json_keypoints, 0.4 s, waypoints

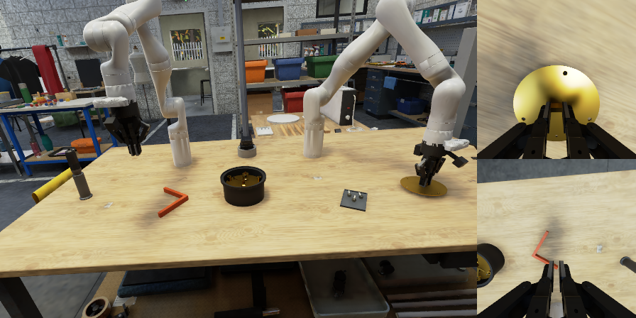R 491 -358 252, 0 0 -100, -7 -100 0, 8. L 430 629 40, 0 0 -100, 39 -92 0, 17. Camera 1205 -25 501, -92 -2 -40, 1 100 -7
{"right": {"points": [490.5, -358.4, 372.5, 491.7, -344.3, 252.5, 489.6, -372.2, 252.5]}, "left": {"points": [430.2, 628.9, 159.6, 437.7, 611.9, 39.5, 423.1, 646.2, 39.6]}}

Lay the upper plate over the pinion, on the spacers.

{"right": {"points": [490.5, -358.4, 372.5, 491.7, -343.8, 252.5, 489.6, -372.8, 252.5]}, "left": {"points": [425.5, 486.1, 219.5, 428.3, 476.8, 99.5, 423.3, 496.2, 99.5]}}
